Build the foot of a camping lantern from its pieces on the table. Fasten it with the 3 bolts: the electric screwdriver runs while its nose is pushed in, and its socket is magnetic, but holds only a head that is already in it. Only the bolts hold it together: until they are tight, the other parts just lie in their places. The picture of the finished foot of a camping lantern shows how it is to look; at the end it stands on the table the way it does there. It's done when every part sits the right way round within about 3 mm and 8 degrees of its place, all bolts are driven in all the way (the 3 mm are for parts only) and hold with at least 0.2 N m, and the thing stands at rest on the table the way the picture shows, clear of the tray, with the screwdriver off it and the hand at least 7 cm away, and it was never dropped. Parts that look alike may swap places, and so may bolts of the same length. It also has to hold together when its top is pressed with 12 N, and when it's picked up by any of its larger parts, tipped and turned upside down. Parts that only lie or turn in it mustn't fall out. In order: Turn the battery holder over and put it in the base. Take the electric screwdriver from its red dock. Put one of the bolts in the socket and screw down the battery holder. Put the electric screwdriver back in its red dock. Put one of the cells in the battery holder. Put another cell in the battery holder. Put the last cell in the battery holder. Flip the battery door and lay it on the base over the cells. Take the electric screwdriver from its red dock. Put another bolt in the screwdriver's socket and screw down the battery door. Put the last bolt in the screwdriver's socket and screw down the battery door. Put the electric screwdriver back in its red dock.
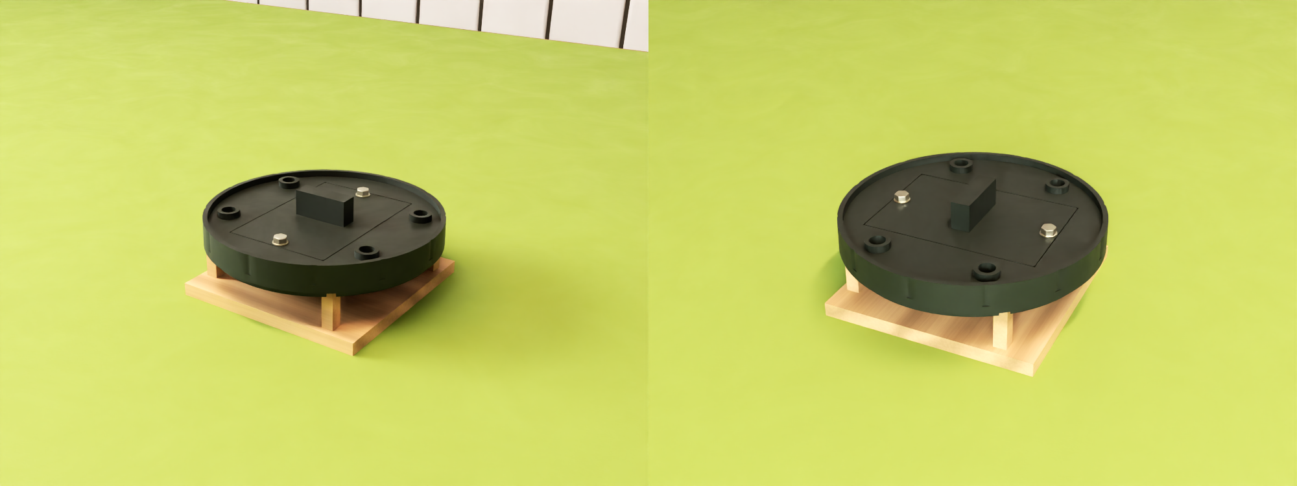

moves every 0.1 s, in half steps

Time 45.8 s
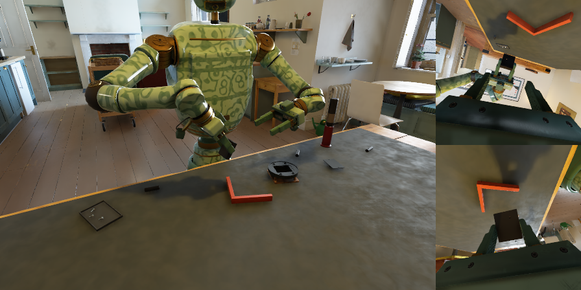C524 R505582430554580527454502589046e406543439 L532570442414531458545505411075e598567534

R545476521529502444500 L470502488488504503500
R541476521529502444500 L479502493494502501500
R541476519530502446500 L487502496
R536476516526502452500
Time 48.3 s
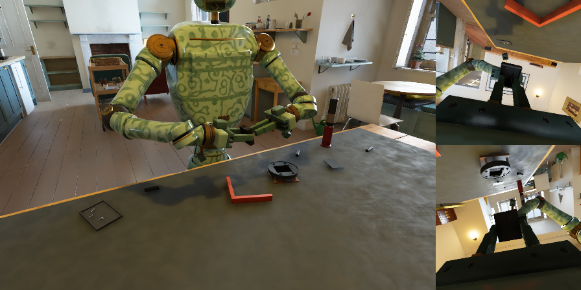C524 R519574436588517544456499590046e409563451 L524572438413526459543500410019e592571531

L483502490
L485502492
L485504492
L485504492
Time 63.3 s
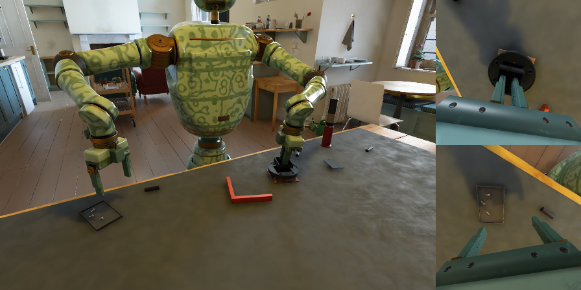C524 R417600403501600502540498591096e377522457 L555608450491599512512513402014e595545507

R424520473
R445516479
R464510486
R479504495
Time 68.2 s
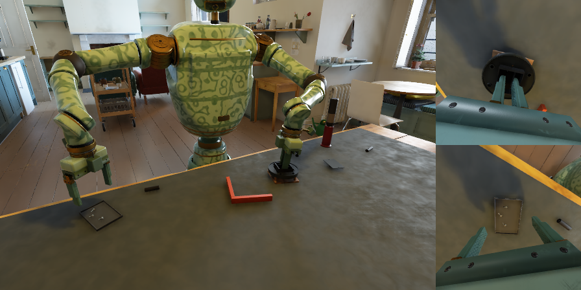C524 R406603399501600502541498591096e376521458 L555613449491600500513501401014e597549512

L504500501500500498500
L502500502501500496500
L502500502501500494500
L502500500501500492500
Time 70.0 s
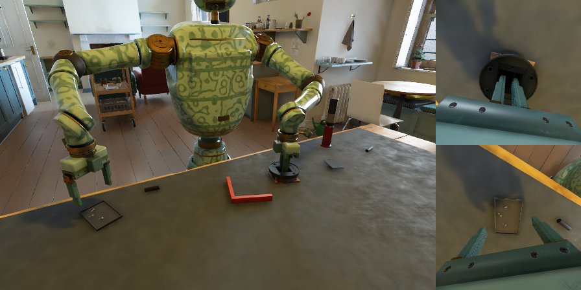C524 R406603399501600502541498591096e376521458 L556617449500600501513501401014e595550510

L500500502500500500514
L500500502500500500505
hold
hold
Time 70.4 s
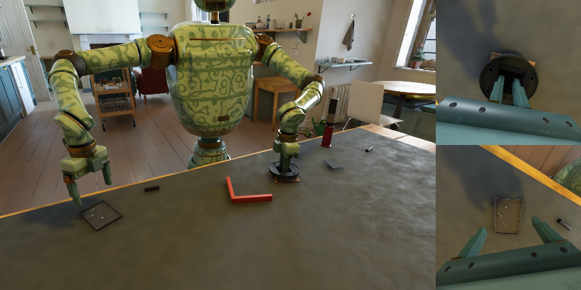C524 R406603399501600502541498591096e376521458 L556617449500600501513501401019e595550510

L500500500
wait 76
R500498500500502500460
R500500500500506500460 L500496500
R498502500500510500460 L500494500
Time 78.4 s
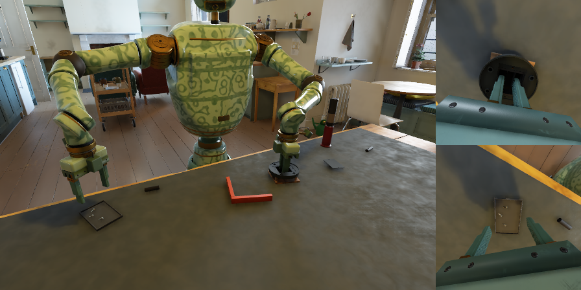C524 R406603399501600502542498591060e376521458 L556617449500600501513501401019e595550510

R496506502500520500470 L500488500
R496506502500530500500 L500484502
R494508501500542500500 L502478504500498500500
R492512501500554500500 L503476506500498500540
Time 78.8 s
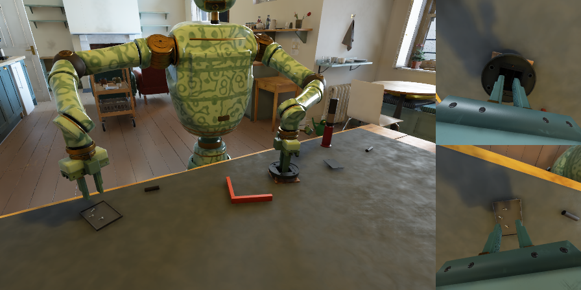C524 R405605399501600502561498579030e376522458 L556614449499600500513500401019e596548510

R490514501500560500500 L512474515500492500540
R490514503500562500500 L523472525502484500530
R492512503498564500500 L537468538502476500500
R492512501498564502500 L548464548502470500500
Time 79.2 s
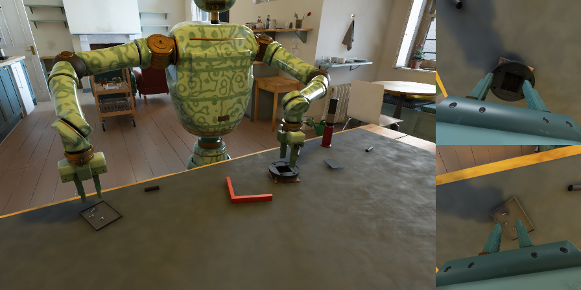C524 R403608399502600501590498543030e376522459 L561608454500600501524501403064e602544514

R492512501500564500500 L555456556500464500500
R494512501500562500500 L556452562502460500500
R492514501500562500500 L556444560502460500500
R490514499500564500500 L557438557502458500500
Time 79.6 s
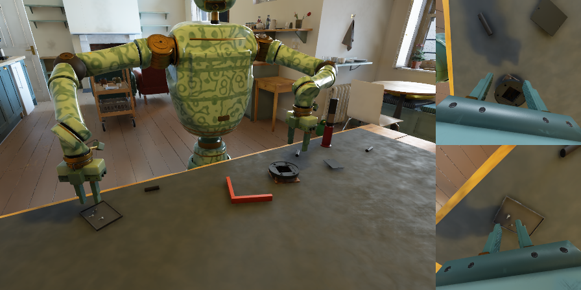C524 R402611399501600500600499497030e377523458 L573597466500600500550501414064e614536527

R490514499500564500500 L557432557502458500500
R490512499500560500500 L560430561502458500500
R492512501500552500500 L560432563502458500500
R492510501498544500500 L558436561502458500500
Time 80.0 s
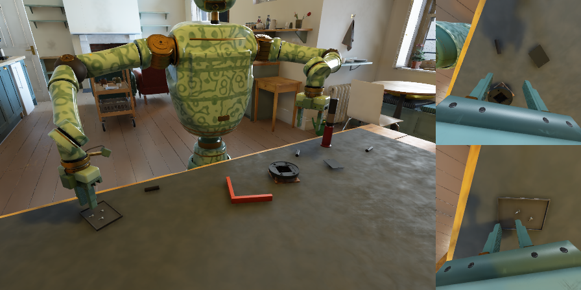C524 R400614399501600500589499454030e377525458 L585583479500600500575500433064e622525543

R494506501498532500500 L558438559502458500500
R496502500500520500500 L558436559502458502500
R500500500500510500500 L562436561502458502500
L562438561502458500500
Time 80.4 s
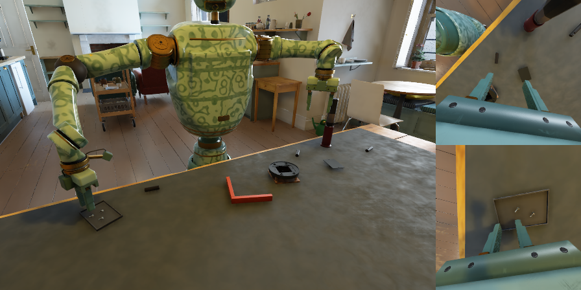C524 R399615399501600499579499439030e377525458 L598569492499600500591501460064e625517560

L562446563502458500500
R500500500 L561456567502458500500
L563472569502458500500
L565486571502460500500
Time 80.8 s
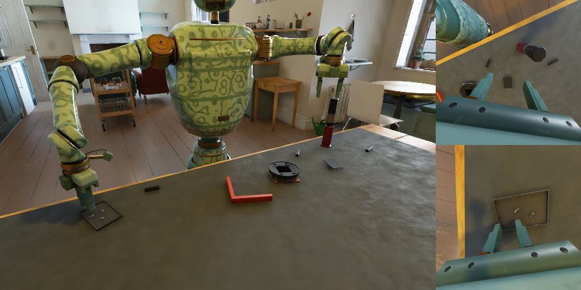C524 R399616399501600499580498439030e377525458 L611560506499600500599501490064e623513578

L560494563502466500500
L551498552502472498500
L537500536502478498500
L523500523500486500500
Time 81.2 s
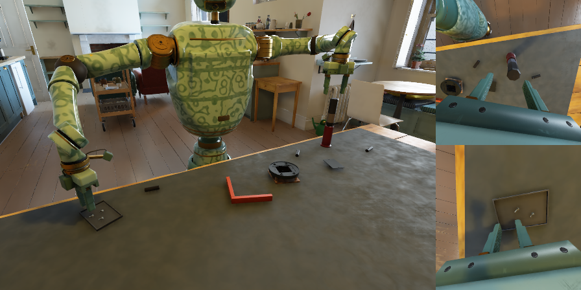C524 R399616399501600499580498440030e377525458 L622559517499600501599501512064e619513589

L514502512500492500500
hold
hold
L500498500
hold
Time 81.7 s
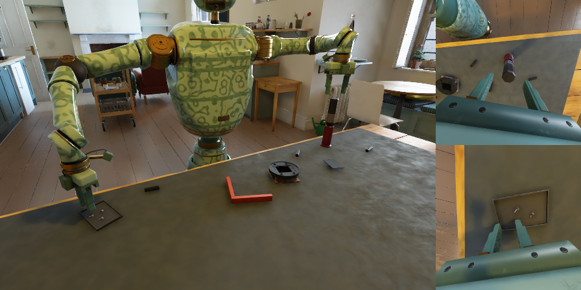C524 R399616399501600499580499440030e377525458 L624560518499600501599501515064e619513591

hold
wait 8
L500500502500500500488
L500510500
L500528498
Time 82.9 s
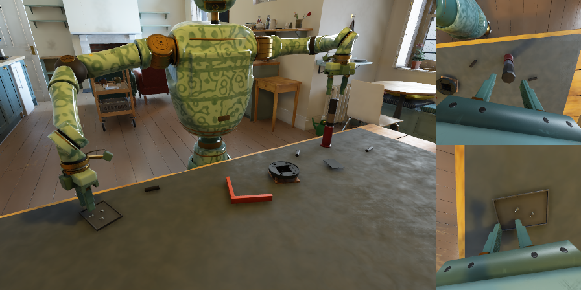C524 R399616399501600499580499440030e377525458 L624561518499600501599501515052e619514591

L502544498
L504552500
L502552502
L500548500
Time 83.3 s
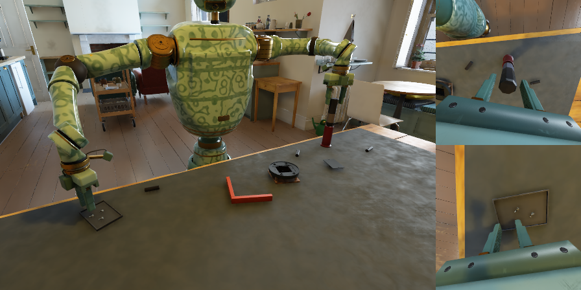C524 R399616399501600499580499440030e377525458 L625572518499600501599501515052e619514591

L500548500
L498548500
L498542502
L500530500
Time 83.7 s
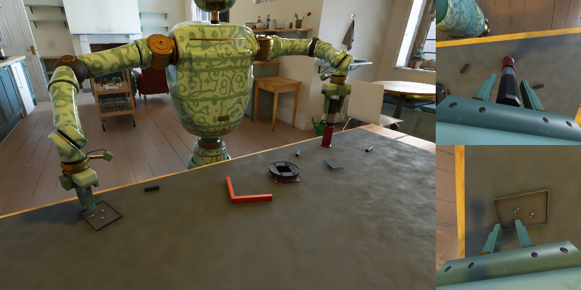C524 R399616399501600499580499440030e377525458 L625582518499600501599501515052e619516590

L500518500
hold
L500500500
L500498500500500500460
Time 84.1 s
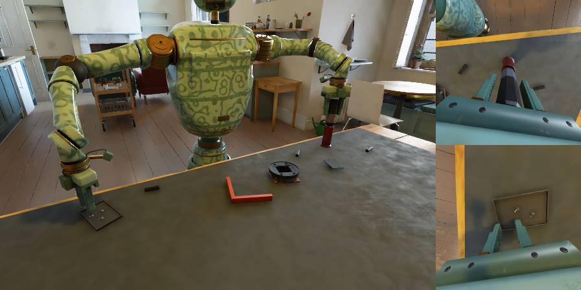C524 R399616399501600499580499440030e377525458 L625584518499600501599501515049e619516590

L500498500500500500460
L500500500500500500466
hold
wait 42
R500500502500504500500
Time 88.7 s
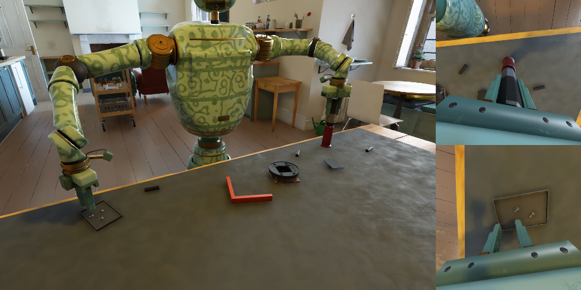C524 R399616399501600499580499440030e377525458 L625584518499600501599501515032e619516589

R502500502500510500500
R504500501500518500500
R508500499500528500500
R510498501500540500500
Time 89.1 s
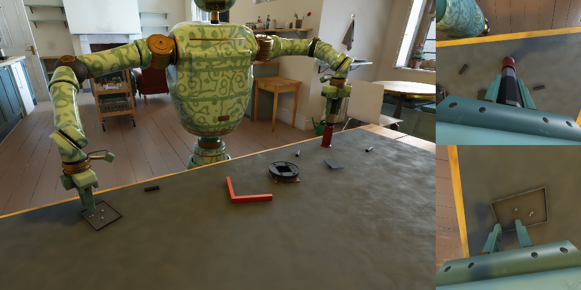C524 R400616399501600499571499429030e377525458 L625584518499600501599501515032e619516589

R512498503500552500500
R514498502500558500500e503494496
R516500502500560500500
R514500502500554500500
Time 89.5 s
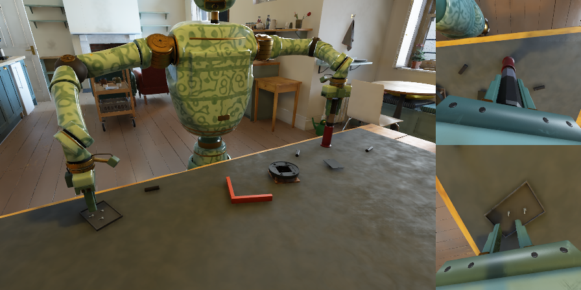C524 R403615399501600499542498409030e378525457 L625584518499600501599501515032e619515589

R511502505500546500500
R508500503500534500500
R504498501500522500500
R502498500500512500500
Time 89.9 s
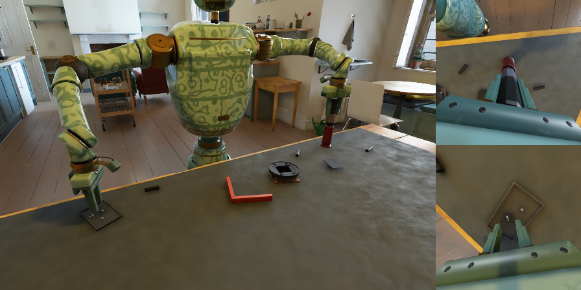C524 R405616399500600499510499401030e378525456 L625584518499600501599501515032e619516589

R500498500500506500500
hold
hold
hold
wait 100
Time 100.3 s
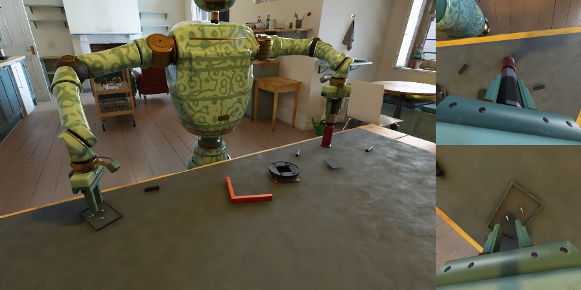C524 R405616399500600499508499400030e378525456 L625584518499600501599501515032e619516589

R500500500500498500479
R500504500500496500500
R500508500500494500500
R500508500500492500500
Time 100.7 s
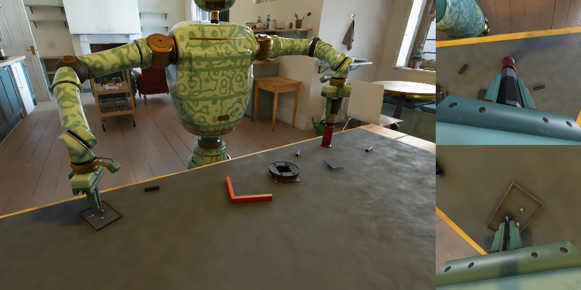C524 R405617399500600499511499401008e379525456 L625584518499600501599501515032e619516589

R502508500500494500500
R500510502
R500510502
R500508500
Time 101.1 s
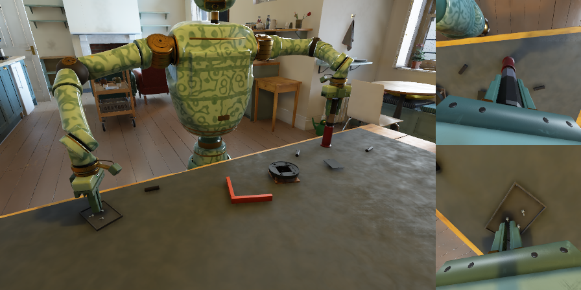C524 R405619399500600499513499401008e379527456 L625584518499600501599501515032e619516589

R500508500
R500508500
R500506500
R500504502
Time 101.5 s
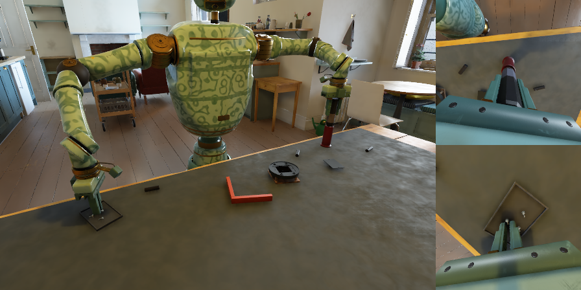C524 R405620399500600499513499401008e380527455 L625584518499600501599501515032e619516589

R498504502
R500500500
hold
hold
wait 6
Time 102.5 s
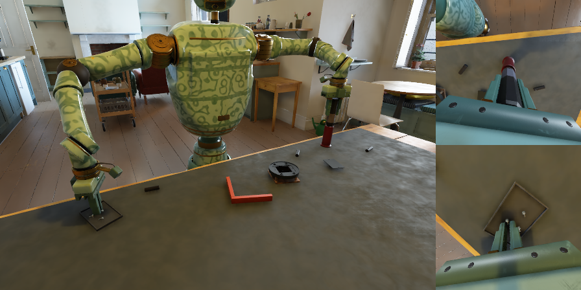C524 R405621399500600499513499401008e380528455 L625584518499600501599501515032e619516589

R500500500500500500492
hold
hold
hold
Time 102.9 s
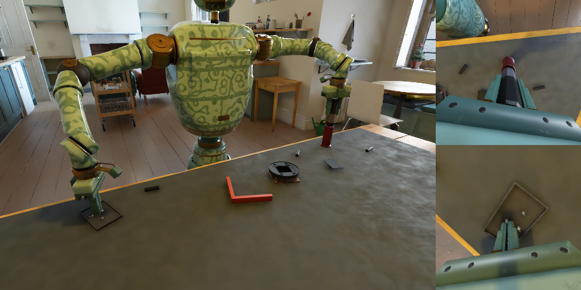C524 R405621399500600499513499401001e380528455 L625584518499600501599501515032e619516589

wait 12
R500498502 L500498500
R502494502 L500494500
R506484503500498498500 L500484500
R517472508501498496500 L500472498
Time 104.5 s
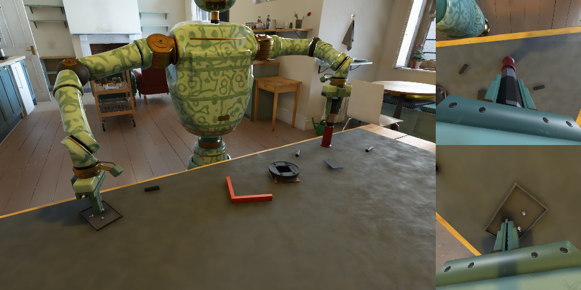C524 R406619400501600499514499401001e379527456 L625583518499600501599501515032e619515590

R530460514503496492500 L500460500
R551454518505496489500 L500450500
R567454522506494487500 L498444500
R584462528506492485500 L498444502
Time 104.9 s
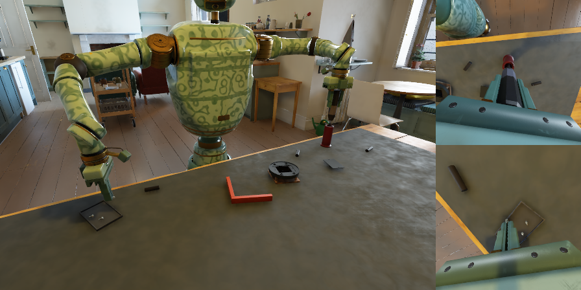C524 R416610403508600502517500401001e378523457 L625573518499600501599501515032e619514590

R595472533508492483500 L498446502
R603482534508494483500 L496446499
R607490531508494483500 L489448491500500502500
R607496533506492483500 L477456479499498506500
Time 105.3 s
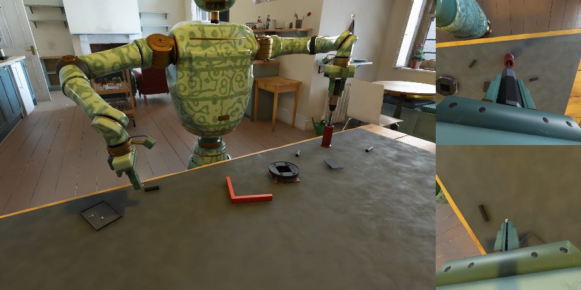C524 R438606410519598508522503403001e380526454 L624562517499600501599501515032e619513590

R605494535506492481500 L463468464497496508500
R603492536506492481500 L443480449494494517500
R603490538506494483500 L434490440494492517500
R604492540506494483500 L427496428494490519500
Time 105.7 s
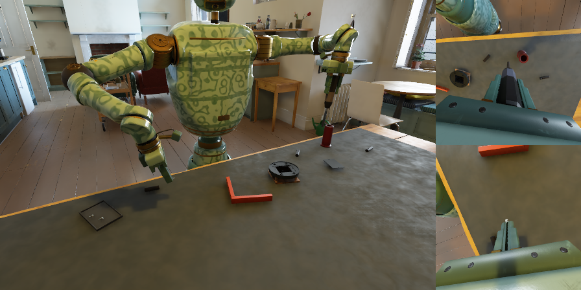C524 R461604418531594513528504404001e386531449 L613557507490599498598510520032e622513581

R602494540506494481500 L420498425494490519500
R603494538504492481500e541524475 L415498428492490519500e510498436
R605492535504492481500 L413498430493490521500
R605492531504494481500 L417500430493490521500
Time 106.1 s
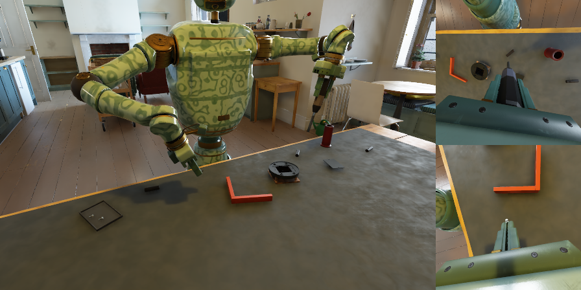C524 R483603426542589519534504406001e396537444 L596558491476597492593525526032e624514567

R603496532504494481500 L418504425493490521500
R603498534504494481500 L418502421493490521500
R603496536504494481500 L416500422493490521500
R603492536504494481500 L416498422492490519500
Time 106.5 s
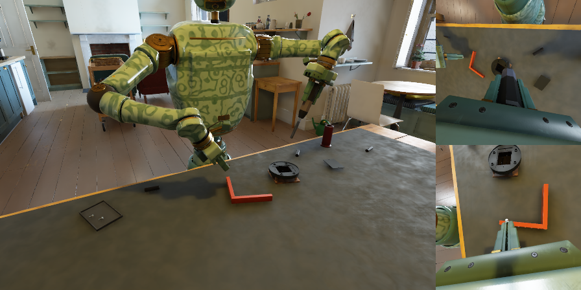C524 R506602433552582524539502408001e409545440 L578559475462592486586540531032e624517551

R595492533504496483500 L418496423492490519500
R580494526502496486500 L418500425492490519500
R561496519501496488500 L421504433492490519500
R540496513501498492500 L433508446494492515500
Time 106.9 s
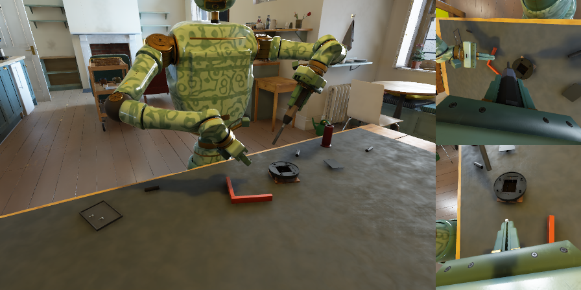C524 R523601439560575528543500410001e421551438 L561559459451585479577553535032e620521535

R521496507 L448512458495494511500
R509498505500500498500 L462516470497496506500
R502500502 L475516481497498504500
L487512492
